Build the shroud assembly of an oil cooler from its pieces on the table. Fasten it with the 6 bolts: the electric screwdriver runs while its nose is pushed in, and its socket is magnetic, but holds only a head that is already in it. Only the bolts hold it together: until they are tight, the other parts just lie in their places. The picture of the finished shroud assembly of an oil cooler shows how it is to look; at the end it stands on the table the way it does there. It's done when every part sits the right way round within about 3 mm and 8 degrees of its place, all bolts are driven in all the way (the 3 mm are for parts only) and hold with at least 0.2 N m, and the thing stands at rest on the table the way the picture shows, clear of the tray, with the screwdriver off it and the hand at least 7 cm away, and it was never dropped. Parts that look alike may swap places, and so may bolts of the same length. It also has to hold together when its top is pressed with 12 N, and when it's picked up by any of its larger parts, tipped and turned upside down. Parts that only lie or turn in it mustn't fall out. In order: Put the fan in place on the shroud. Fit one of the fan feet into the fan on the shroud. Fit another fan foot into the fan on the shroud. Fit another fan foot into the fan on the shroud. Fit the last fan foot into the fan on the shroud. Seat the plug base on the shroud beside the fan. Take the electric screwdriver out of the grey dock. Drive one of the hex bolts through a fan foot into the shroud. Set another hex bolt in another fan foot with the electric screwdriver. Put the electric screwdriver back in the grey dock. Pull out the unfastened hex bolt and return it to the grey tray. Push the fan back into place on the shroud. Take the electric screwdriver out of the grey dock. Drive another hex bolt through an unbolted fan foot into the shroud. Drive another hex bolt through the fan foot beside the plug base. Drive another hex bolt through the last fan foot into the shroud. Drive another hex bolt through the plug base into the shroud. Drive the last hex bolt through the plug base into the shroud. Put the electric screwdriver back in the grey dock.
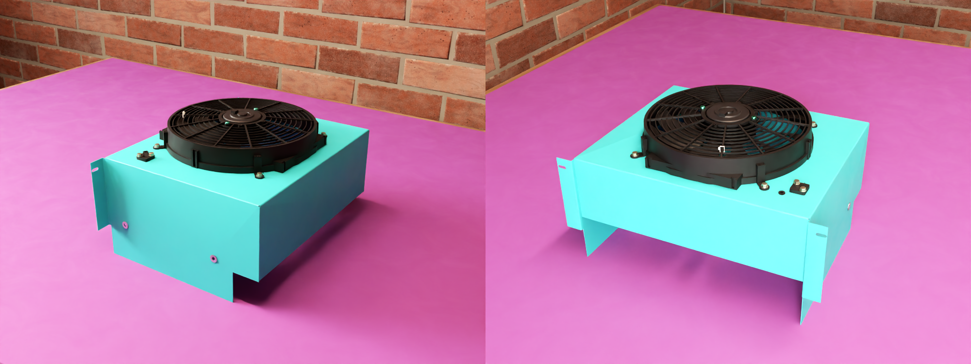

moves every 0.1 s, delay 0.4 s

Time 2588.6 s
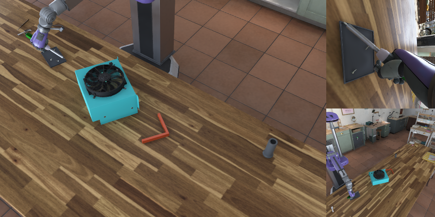C550 R325824631470586542465531412000t536564603i519532574m505529574r491526568l480529564e364765653

hold
hold
Rl502500492
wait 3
Rl502501492
hold
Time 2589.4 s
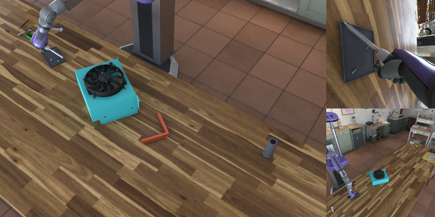C550 R325824631470586542465531412000t536564603i519532574m505529574r491526568l480528564e364765653

hold
hold
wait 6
Rl502502492
hold
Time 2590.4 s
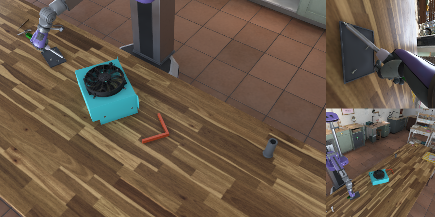C550 R325824631470586542465531412000t536564603i519532574m505529574r491526568l480528564e364765653

hold
hold
hold
hold
hold
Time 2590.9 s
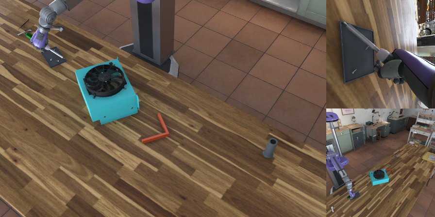C550 R325824631470586542465531412000t536564603i519532574m505529574r491526568l480529564e364765653

hold
hold
hold
hold
hold
hold
Rl502501492
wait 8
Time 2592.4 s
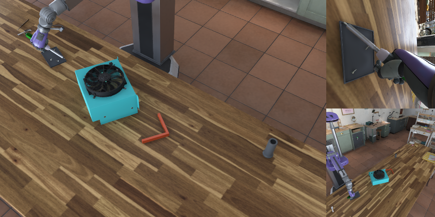C550 R325824631470586542465531412000t536564603i519532574m505529574r491526568l480529564e364765653

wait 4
R501497500
R505490498501499503500
R511480495502498506500
R520472491503497508500
R528468486504496509500
